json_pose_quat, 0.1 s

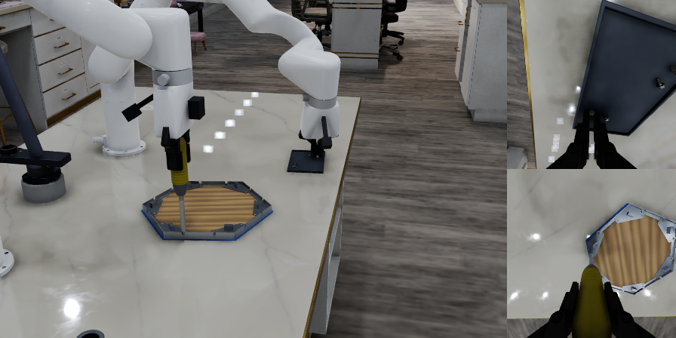R 412 -135 191, 0 1 -100, 1 100 1, 34. L 626 371 31, -9 26 -96, -95 -33 0, 6. Camera 814 -1153 620, -22 89 -39, 97 23 -2
{"right": {"position": [0.412, -0.135, 0.191], "rotation": [0.000, -0.006, -1.000, -0.003], "gripper": 0.034}, "left": {"position": [0.626, 0.371, 0.031], "rotation": [0.081, -0.806, 0.575, 0.113], "gripper": 0.006}}

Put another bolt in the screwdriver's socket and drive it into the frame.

{"right": {"position": [0.412, -0.135, 0.189], "gripper": 0.000}, "left": {"position": [0.626, 0.371, 0.030], "gripper": 0.001}}
